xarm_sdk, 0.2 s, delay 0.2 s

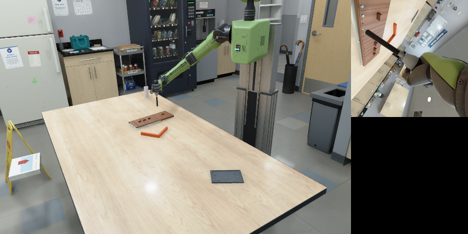R 369 -597 198, 97 -26 -2, 26 97 0, 0, tips 35 64 102, 20 38 68, 5 37 67, -10 33 62. Base. Camera 1552 851 778, -65 -65 -40, -69 72 -4
arm.set_servo_cartesian([368.7, -596.6, 197.8, -174.4, 89.1, 170.7])
arm.set_gripper_position(0)
arm.move_thumb(34.7, 63.6, 102.5)
arm.move_index(20.0, 37.6, 67.8)
arm.move_middle(5.2, 36.7, 67.2)
arm.move_ring(-9.7, 33.3, 61.8)
base.move(0.0, 0.0, 0.0)

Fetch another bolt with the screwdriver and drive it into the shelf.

arm.set_servo_cartesian([398.1, -570.3, 204.4, -166.0, 88.5, 181.0])
arm.move_thumb(34.2, 65.0, 101.6)
arm.move_index(20.8, 43.7, 57.9)
arm.move_middle(5.1, 45.6, 58.1)
arm.move_ring(-11.0, 44.2, 53.8)
base.move(0.0, 0.0, -0.9)
